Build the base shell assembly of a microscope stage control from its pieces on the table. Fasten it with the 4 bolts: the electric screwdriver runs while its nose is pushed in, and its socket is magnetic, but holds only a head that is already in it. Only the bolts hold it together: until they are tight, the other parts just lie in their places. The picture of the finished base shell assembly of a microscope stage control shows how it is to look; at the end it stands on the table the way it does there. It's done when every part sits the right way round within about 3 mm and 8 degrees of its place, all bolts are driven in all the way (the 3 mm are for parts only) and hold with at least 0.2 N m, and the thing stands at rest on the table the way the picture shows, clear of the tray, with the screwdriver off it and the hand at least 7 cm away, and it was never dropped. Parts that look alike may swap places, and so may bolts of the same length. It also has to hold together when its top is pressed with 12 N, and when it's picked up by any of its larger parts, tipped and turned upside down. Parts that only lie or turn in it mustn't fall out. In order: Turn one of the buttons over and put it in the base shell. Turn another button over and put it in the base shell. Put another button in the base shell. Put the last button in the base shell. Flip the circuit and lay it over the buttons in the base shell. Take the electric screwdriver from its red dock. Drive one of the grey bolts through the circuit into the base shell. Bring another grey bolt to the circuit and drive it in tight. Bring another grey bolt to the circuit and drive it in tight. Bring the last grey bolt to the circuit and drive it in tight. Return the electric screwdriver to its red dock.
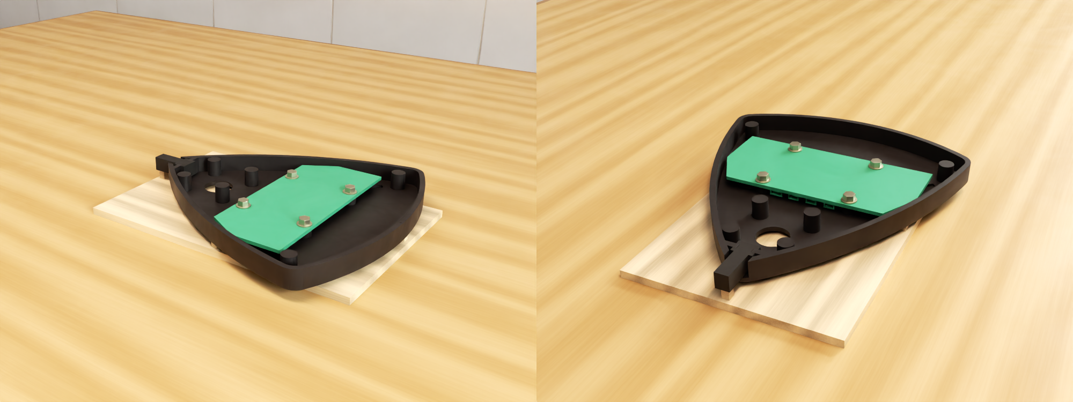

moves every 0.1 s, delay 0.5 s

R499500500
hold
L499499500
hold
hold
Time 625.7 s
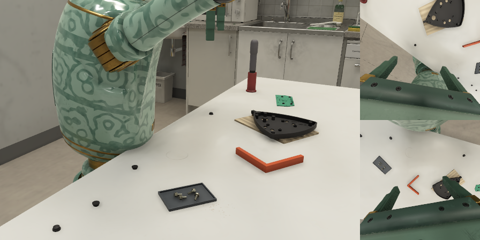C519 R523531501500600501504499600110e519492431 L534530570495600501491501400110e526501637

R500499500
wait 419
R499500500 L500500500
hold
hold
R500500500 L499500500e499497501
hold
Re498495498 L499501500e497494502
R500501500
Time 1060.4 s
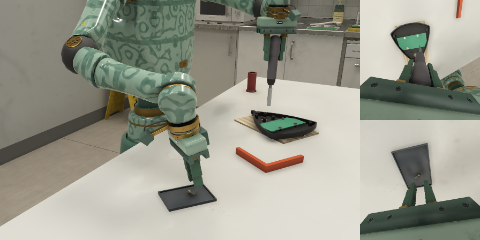C519 R511604438519598509459499591020e440536474 L574552541499600505401500489034e580517610

hold
hold
hold
R499499500500501500500
hold
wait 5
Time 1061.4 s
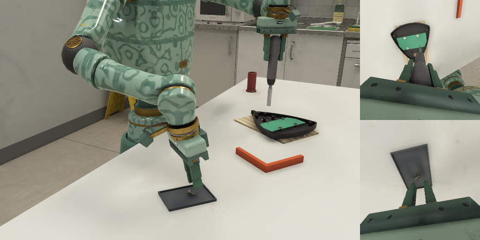C519 R511605438519598509460499592020e440536474 L574552541499600505401500489034e580517610

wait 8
R500498500500501500500
R500493500500504500500
R499488499500510500500
R498485497500520501500
R499485496500530501500
R500486495500537500500
R500490495500538500500
R500496496500533499500
R500505498500523499500
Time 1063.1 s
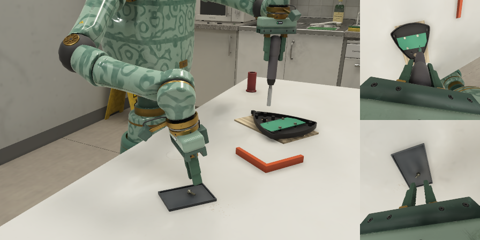C519 R511602437520598507471499596020e439535474 L574552541499600505401500489034e580517610

R500514499500513499500
R500518500500505500500
R500516501
R500509501499500500500
R500504501
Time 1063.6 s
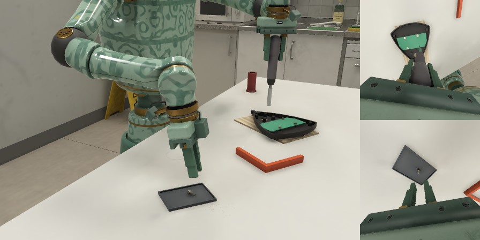C519 R511598433520598494536499593020e435532472 L574552541499600505401500489034e580517610

R499500500
hold
hold
hold
hold
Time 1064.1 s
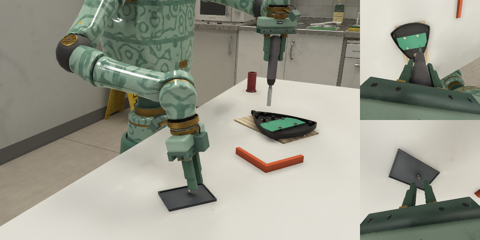C519 R512605433519598492541499591020e437535474 L574552541499600505401500489034e580517610

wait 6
R500501500500501500492
R500503500
R500505501500502500500
R499505501500502500500
R499505500500502500500
R500505500500502500500
R500505501
R500504501e501506504
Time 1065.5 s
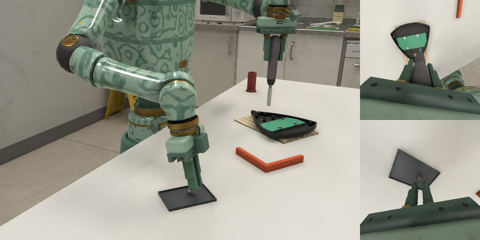C519 R511605433519598492541499591012e437536474 L574552541499600505401500489034e580517610

R499503500
R499503500
R500503500
R500503500
R500502500
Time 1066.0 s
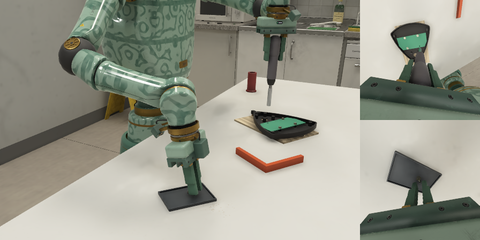C519 R511608433519598492544499590012e438537475 L574552541499600505401500489034e580517610

R500503500
R500499500
hold
hold
R499499501
